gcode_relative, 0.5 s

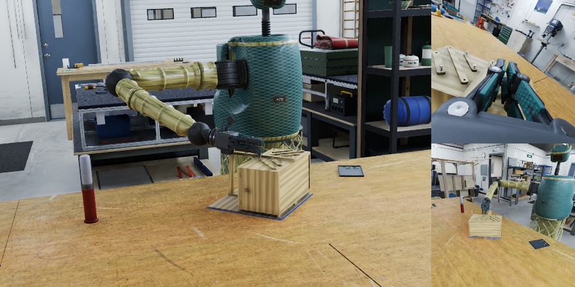R 775 -313 208, 67 73 -13, 74 -67 10, 6. Base. Camera 2424 -895 626, -94 25 -22, 26 96 -5

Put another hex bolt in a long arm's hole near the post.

G91 G1 X0.3 Y-0.7 Z-3.5 A0.0 B0.0 C0.0 S0.0
